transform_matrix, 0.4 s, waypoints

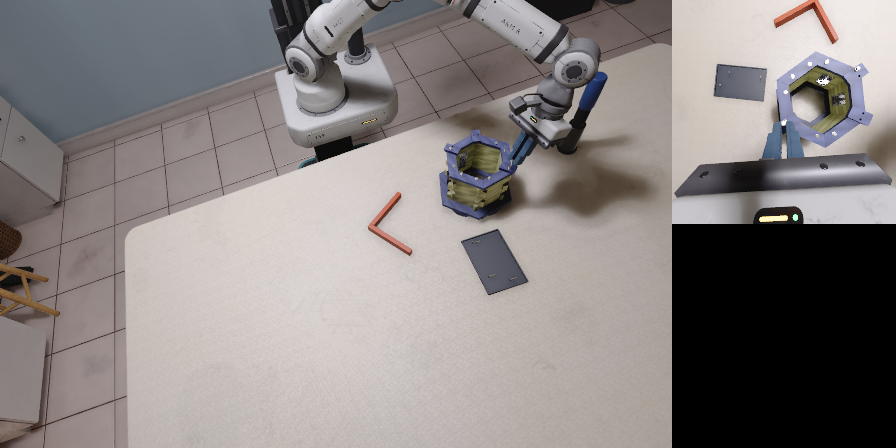R 553 360 175, 8 -34 -94, -98 -22 0, 6. Base. Camera 1062 -42 937, -53 -2 -85, 23 96 -17
matrix: 0.207 -0.975 0.079 0.553 -0.914 -0.222 -0.339 0.360 0.348 -0.002 -0.938 0.175; gripper: 0.006
base: 0.000 0.000 0.000

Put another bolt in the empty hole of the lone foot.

matrix: 0.214 -0.974 0.079 0.542 -0.890 -0.228 -0.395 0.365 0.403 0.015 -0.915 0.169; gripper: 0.000
base: 0.001 0.000 0.000
